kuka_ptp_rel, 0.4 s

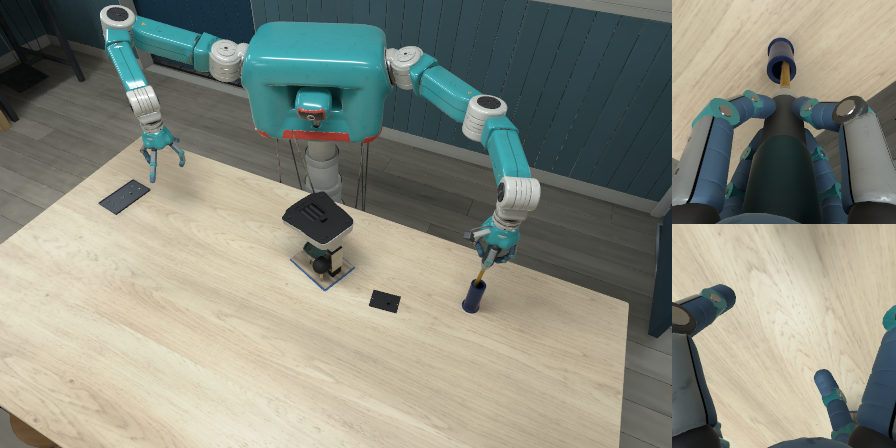R joints 75 112 -84 134 -82 71 128, 288 -438 209, 0 0 -100, 3 100 0, 83, tips 0 -52 123, 96 0 109, 0 45 123, -96 0 109. L joints 78 57 -64 41 -91 94 -111, 583 489 225, -1 -3 -100, -34 -94 3, 23, tips 0 17 123, 17 0 123, 0 -19 123, -19 0 122. Torso joints 446. Base. Camera 1287 197 1079, -67 -8 -74, -10 99 -1

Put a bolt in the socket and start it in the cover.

R: PTP_REL {A1 -9.68, A2 3.92, A3 -8.00, A4 -6.13, A5 -5.10, A6 -13.26, A7 -10.54}
R: GRIP(54.9)
R: SET_thumb({thumb_x 0.0, thumb_y 8.7, thumb_z -4.0})
R: SET_middle({middle_x 0.0, middle_y -14.5, middle_z -10.5})
L: PTP_REL {A1 2.22, A2 5.24, A3 2.64, A4 15.07, A5 3.86, A6 5.39, A7 11.56}
L: GRIP(7.6)
